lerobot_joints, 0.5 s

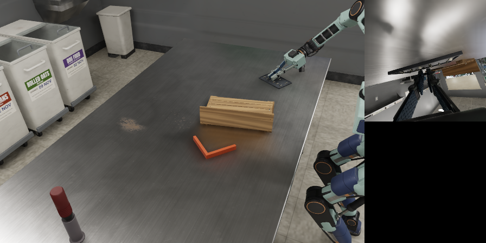R joints 71 75 25 71 37 73 44, 501 -285 28, 53 75 -39, -82 58 0, 11. Torso joints 306. Base. Camera 193 1237 859, 41 -70 -59, -88 -46 -6
{"j1.pos": 71.5, "j2.pos": 75.5, "j3.pos": 24.6, "j4.pos": 70.6, "j5.pos": 37.0, "j6.pos": 73.0, "j7.pos": 44.1, "grip.pos": 8, "t1.pos": 305.6, "forward.pos": 0.0, "left.pos": 0.0, "turn_left.pos": 0.0}

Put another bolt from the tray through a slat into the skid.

{"j1.pos": 71.2, "j2.pos": 76.4, "j3.pos": 24.4, "j4.pos": 69.7, "j5.pos": 37.0, "j6.pos": 73.1, "j7.pos": 44.1, "grip.pos": 8, "t1.pos": 305.6, "forward.pos": 0.0, "left.pos": 0.2, "turn_left.pos": 0.0}
